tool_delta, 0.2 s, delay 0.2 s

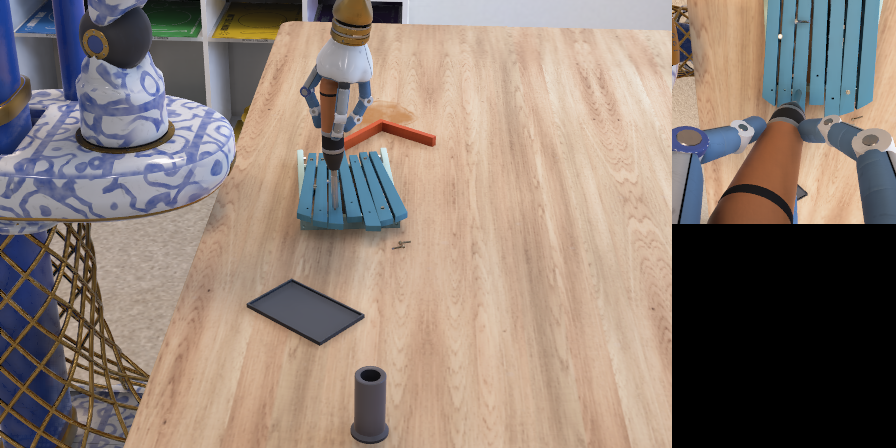R -3 716 1624, -16 99 5, 87 16 -46, 29, tips 0 -25 145, 18 11 144, -18 13 144. Base. Camera 903, 0 48 88, 100 0 0

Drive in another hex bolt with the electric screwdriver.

R499498500501500500485t499523488i481490490m521483486 B500500500
